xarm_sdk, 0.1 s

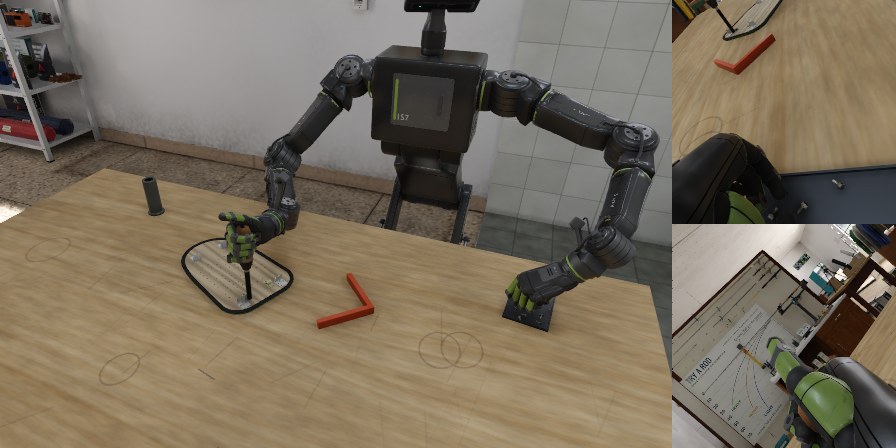R 706 -189 193, 81 58 7, 57 -81 15, 0, tips 67 94 80, 21 36 73, 5 31 63, -11 30 66, -29 45 74. L 450 354 18, -14 -5 -99, -34 94 0, 3, tips 17 -34 106, 18 -60 108, 6 -44 74, -10 -40 66, -21 -39 60. Base. Camera 1330 255 728, -78 -32 -54, -38 93 0
right.set_servo_cartesian([705.9, -188.6, 193.3, 64.0, -80.3, 151.3])
right.set_gripper_position(0)
right.move_thumb(66.9, 94.4, 79.5)
right.move_index(21.3, 36.0, 72.5)
right.move_middle(5.3, 30.9, 63.2)
right.move_ring(-10.7, 30.2, 66.2)
right.move_little(-28.7, 44.9, 74.2)
left.set_servo_cartesian([450.2, 354.2, 18.5, 179.9, -8.6, -159.9])
left.set_gripper_position(29)
left.move_thumb(17.5, -33.8, 106.1)
left.move_index(18.2, -60.1, 108.0)
left.move_middle(6.0, -43.9, 73.8)
left.move_ring(-9.7, -40.1, 65.7)
left.move_little(-21.5, -38.9, 59.6)
base.move(0.0, 0.0, 0.0)

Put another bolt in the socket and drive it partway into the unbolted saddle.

right.set_servo_cartesian([707.1, -187.8, 193.1, 62.6, -80.7, 152.7])
right.move_thumb(64.1, 95.4, 80.6)
right.move_index(21.3, 36.3, 68.7)
right.move_middle(4.7, 33.0, 59.3)
right.move_ring(-10.8, 31.7, 61.9)
right.move_little(-28.8, 44.9, 72.7)
left.set_servo_cartesian([451.1, 353.9, 18.1, 179.9, -8.7, -159.9])
left.set_gripper_position(27)
left.move_index(18.1, -59.9, 107.9)
left.move_middle(5.7, -44.0, 73.4)
left.move_ring(-9.8, -40.3, 65.1)
left.move_little(-21.5, -38.9, 59.2)
base.move(0.1, 0.1, 0.0)
